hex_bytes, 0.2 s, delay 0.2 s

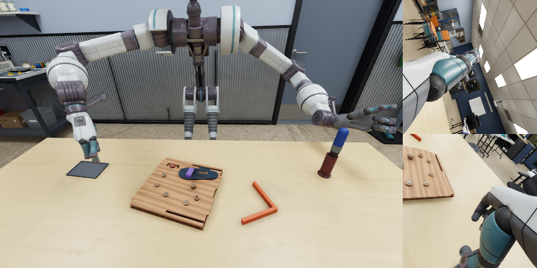R -416 417 546, -1 100 0, 43 0 -90, 39, tips 22 17 143, 22 98 145, 9 54 93. L 575 309 561, -53 -38 -76, -83 2 56, 0, tips 84 -118 98, 33 -101 129, 7 -105 137. Base. Camera 550, -2 52 85, 100 3 0

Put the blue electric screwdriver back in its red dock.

done
